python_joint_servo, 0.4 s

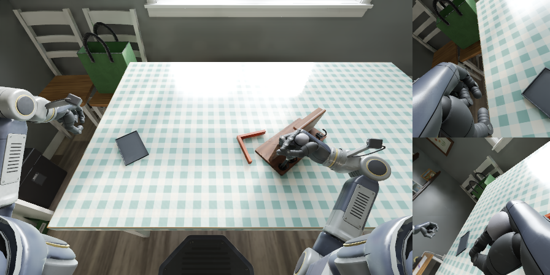R joints 76 14 -38 96 99 -99 14, 389 -211 181, -16 98 -6, 99 17 2, 0, tips 12 27 123, 21 27 114, 6 38 73, -10 38 73, -22 37 72. L joints 75 56 -57 101 44 -88 17, 485 423 154, 0 0 -100, -97 -26 0, 7, tips 17 -31 106, 18 -63 108, 7 -44 74, -10 -40 66, -22 -39 60. Torso joints 504. Base. Head 0 53. Camera 106 1 597, 60 0 -80, 0 -100 0
right.servo_j([1.327, 0.249, -0.657, 1.677, 1.736, -1.726, 0.252])
right.gripper.move(0.000)
right.move_thumb(0.012, 0.027, 0.123)
right.move_index(0.021, 0.027, 0.114)
right.move_middle(0.006, 0.038, 0.073)
right.move_ring(-0.010, 0.038, 0.073)
right.move_little(-0.022, 0.037, 0.072)
left.servo_j([1.307, 0.978, -0.999, 1.765, 0.768, -1.533, 0.299])
left.gripper.move(0.007)
left.move_thumb(0.017, -0.031, 0.106)
left.move_index(0.018, -0.063, 0.108)
left.move_middle(0.007, -0.044, 0.074)
left.move_ring(-0.010, -0.040, 0.066)
left.move_little(-0.022, -0.039, 0.060)
torso.move(0.504)
base.move(0.000, 0.000, 0.000)
head.move(0.000, 0.925)

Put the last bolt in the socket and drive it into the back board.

right.servo_j([1.327, 0.245, -0.657, 1.658, 1.723, -1.732, 0.228])
right.move_thumb(0.030, 0.049, 0.115)
right.move_index(0.023, 0.017, 0.106)
right.move_middle(0.007, 0.039, 0.069)
right.move_ring(-0.010, 0.040, 0.066)
right.move_little(-0.021, 0.039, 0.060)
left.servo_j([1.303, 0.980, -0.999, 1.763, 0.768, -1.533, 0.301])
left.move_thumb(0.017, -0.031, 0.107)
left.move_index(0.017, -0.063, 0.108)
left.move_middle(0.006, -0.044, 0.074)
left.move_ring(-0.010, -0.040, 0.065)
left.move_little(-0.021, -0.039, 0.059)
